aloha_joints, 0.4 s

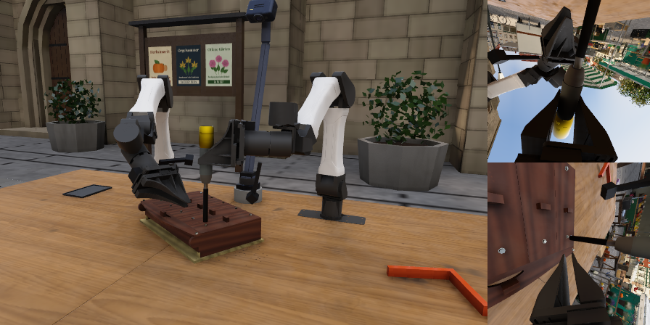R joints 24 20 101 18 54 52, 422 2 115, 24 75 -62, 12 61 78, 12. L joints 15 -1 131 -43 36 1, 429 58 221, 36 -93 3, 93 36 3, 29. Camera 1119 433 368, -91 -37 -19, -38 93 1
[0.264, -0.009, 2.285, -0.755, 0.633, 0.012, 0.39, 0.422, 0.343, 1.769, 0.321, 0.950, 0.900, 0.16]

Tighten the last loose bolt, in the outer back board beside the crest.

[0.264, 0.005, 2.285, -0.755, 0.618, 0.012, 0.32, 0.422, 0.343, 1.769, 0.321, 0.950, 0.900, 0.16]
